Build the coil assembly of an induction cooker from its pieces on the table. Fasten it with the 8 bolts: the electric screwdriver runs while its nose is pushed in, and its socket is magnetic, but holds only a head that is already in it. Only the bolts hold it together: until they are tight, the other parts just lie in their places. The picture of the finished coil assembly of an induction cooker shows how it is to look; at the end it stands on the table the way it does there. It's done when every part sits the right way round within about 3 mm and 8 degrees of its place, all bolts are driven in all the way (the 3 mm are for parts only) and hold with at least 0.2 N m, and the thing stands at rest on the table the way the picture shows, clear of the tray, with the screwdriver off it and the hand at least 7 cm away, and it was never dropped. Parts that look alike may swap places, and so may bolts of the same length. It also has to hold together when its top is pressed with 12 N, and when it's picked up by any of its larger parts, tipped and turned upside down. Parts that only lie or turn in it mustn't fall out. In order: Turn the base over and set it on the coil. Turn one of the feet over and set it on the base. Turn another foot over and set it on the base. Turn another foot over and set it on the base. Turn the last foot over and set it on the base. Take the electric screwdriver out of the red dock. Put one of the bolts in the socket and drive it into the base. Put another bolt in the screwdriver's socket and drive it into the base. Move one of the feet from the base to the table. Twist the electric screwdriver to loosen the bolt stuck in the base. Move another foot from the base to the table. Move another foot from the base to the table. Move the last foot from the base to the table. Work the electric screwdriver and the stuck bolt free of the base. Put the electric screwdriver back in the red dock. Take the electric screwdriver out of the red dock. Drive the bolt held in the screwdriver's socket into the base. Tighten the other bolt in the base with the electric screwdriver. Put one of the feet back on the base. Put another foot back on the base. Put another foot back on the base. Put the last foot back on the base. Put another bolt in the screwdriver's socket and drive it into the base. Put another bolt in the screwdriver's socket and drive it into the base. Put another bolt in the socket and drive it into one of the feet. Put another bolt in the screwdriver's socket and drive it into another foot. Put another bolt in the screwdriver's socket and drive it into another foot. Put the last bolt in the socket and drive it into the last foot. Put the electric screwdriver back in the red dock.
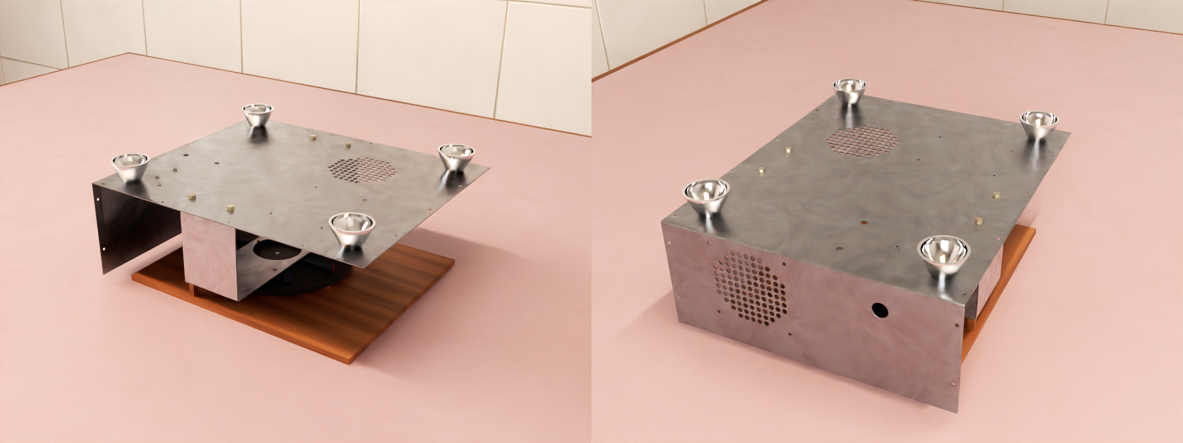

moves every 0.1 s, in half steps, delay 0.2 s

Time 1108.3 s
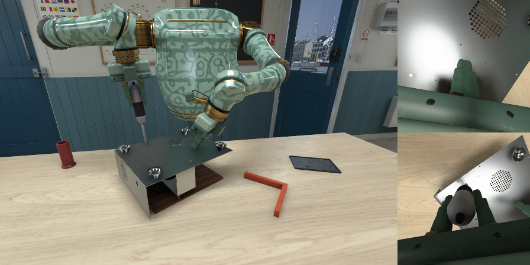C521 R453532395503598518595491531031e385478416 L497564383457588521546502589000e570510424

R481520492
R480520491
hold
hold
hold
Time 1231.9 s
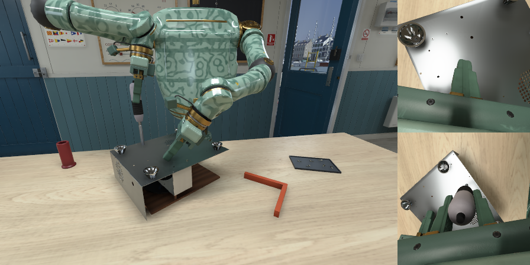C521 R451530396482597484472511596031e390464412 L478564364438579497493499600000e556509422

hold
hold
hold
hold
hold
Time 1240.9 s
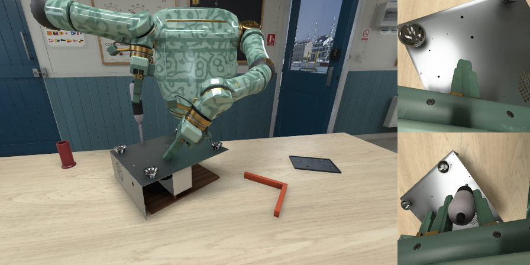C521 R451530396482597484472510596031e390464412 L478564364438579497493499600000e556509422

hold
hold
hold
hold
hold
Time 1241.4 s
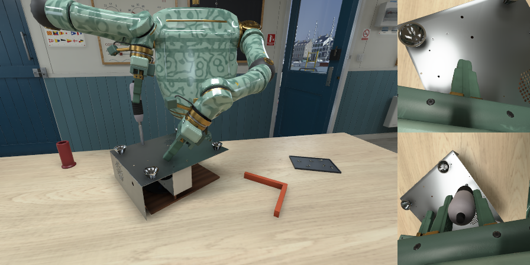C521 R451530396482597484472510596031e390464412 L478564364438579497493499600000e556509422

hold
hold
hold
hold
hold
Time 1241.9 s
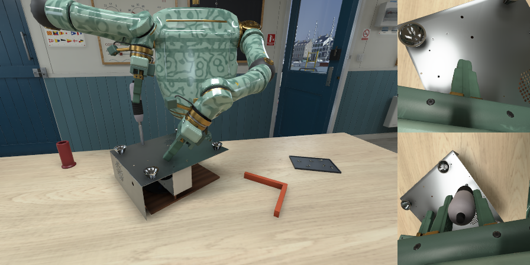C521 R451530396482597484472510596031e390464412 L478564364438579497493499600000e556509422

hold
hold
hold
hold
hold
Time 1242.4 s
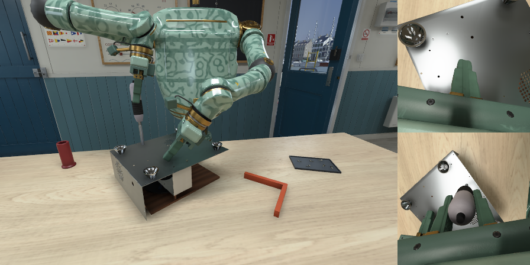C521 R451530396482597484472510596031e390464412 L478564364438579497493499600000e556509422

R500498500
R500498500497500499500
R502498499500500500500
hold
R501500502500500500500
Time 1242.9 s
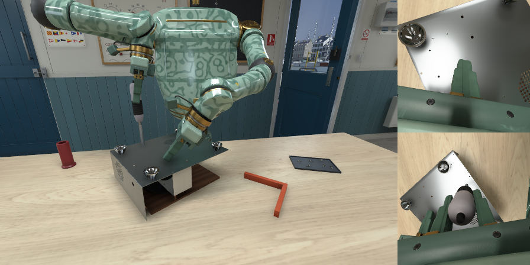C521 R452530396482597486472509596031e391464411 L478564364438579497493499600000e556509422

R503500501
R501500502
hold
hold
hold
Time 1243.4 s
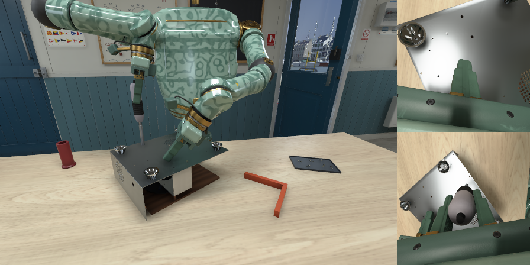C521 R452530395481597486472508596031e392464410 L478564364439579497493499600000e556509422

hold
hold
hold
hold
hold
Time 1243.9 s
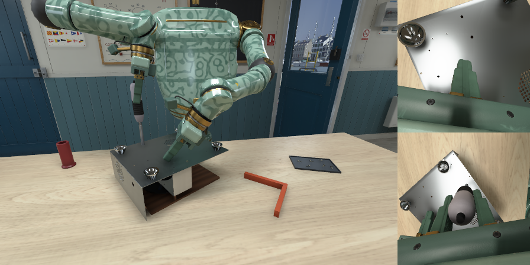C521 R452530395481597486472508596031e392464410 L478564364439579497493499600000e556509422

hold
hold
R501500502
R501500502500500500500
R503498501
